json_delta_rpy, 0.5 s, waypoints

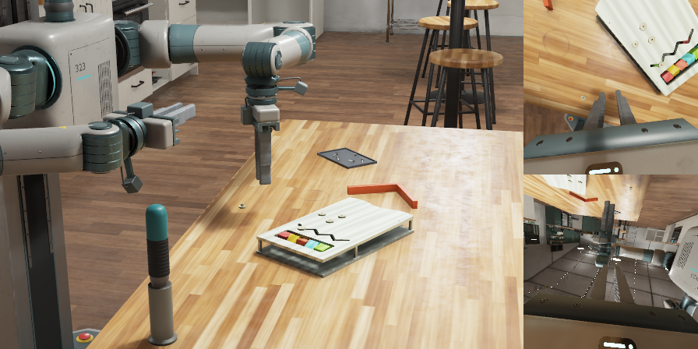R 458 -238 312, 12 99 0, -99 12 0, 16. L 524 17 107, 1 -1 -100, 53 -85 1, 25. Base. Camera 1136 -1682 720, -32 89 -32, 94 34 -1

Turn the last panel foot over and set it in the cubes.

{"right": {"position": {"x": 0.1, "y": 0.1, "z": 0.0}, "rotation": {"roll": -0.1, "pitch": 0.0, "yaw": 0.0}}, "left": {"position": {"x": -76.3, "y": 68.8, "z": -46.3}, "rotation": {"roll": 0.3, "pitch": 0.7, "yaw": 0.0}}, "base": {"forward": -0.2, "left": 0.0, "turn_left": 0.0}}
